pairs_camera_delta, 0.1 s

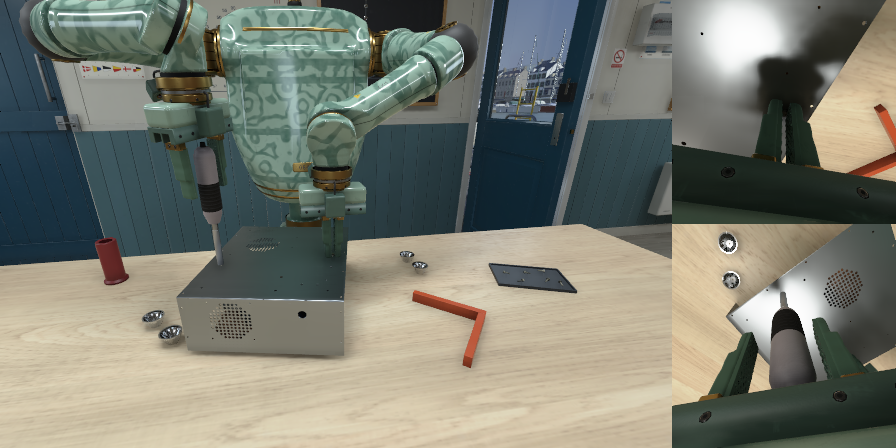R -203 -62 489, 1 89 45, 41 -41 82, 54. L -6 47 578, 1 94 35, 99 -6 14, 6. Base. Camera 364, -1 -94 -35

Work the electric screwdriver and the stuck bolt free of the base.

R: position x=+1 y=+1 z=-1 rotation rx=+0.2 ry=+8.0 rz=+4.2 | L: position x=+3 y=+8 z=+3 rotation rx=+0.1 ry=+0.1 rz=-0.3 grip=-3 | base forward=+0 left=+0 turn_left=+0.0
